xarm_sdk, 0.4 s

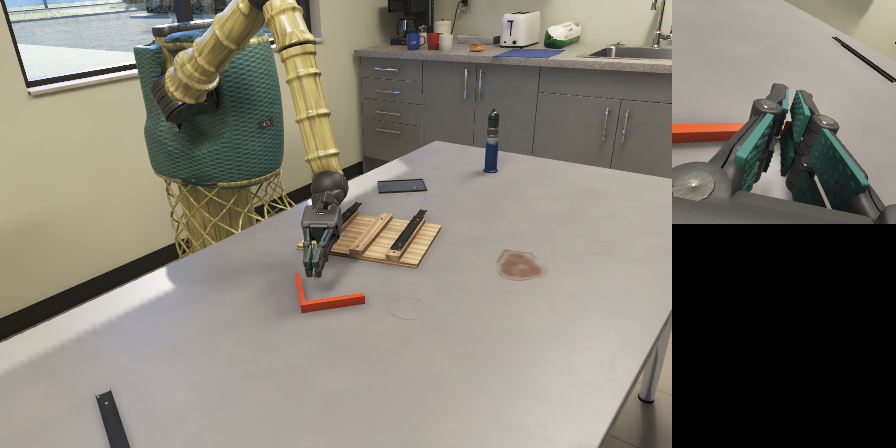R 818 -450 842, 48 -80 -35, -86 -52 0, 6. Base. Camera 1506 -1123 1374, -61 67 -42, 75 65 -6
arm.set_servo_cartesian([818.2, -449.7, 842.5, 179.4, -69.2, -58.4])
arm.set_gripper_position(49)
base.move(0.0, 0.0, 0.0)

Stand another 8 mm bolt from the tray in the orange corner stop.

arm.set_servo_cartesian([829.0, -479.2, 833.3, 180.0, -74.6, -63.6])
arm.set_gripper_position(39)
